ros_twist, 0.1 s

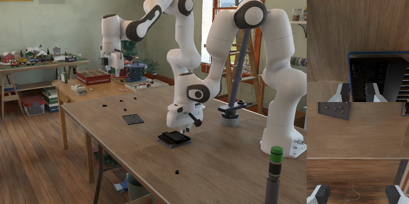R 585 -258 325, 0 0 -100, 0 100 0, 80. L 350 44 59, 0 0 -100, 100 2 0, 22. Camera 1202 1146 635, -50 -82 -30, -85 52 -2

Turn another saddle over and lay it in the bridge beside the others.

right_twist: {linear: {x: 0.000, y: 0.000, z: 0.000}, angular: {x: 0.00, y: 0.00, z: 0.00}}
right_gripper: {position: 0.080}
left_twist: {linear: {x: 0.056, y: 0.062, z: 0.031}, angular: {x: 0.14, y: 0.20, z: 0.24}}
left_gripper: {position: 0.022}
